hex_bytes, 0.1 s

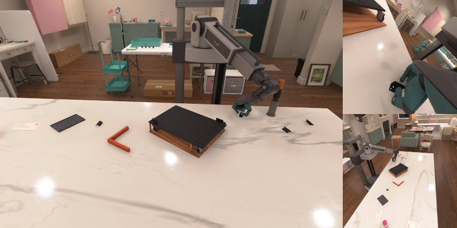R 396 570 932, 0 100 0, -71 0 70, 3, tips 17 32 104, 18 63 105, 6 36 87, -9 31 78, -18 32 70. Base. Camera 573, 0 52 86, 100 1 0

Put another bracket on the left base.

80480180C800800800F83800800800800800800800800800800800800800800800800800800
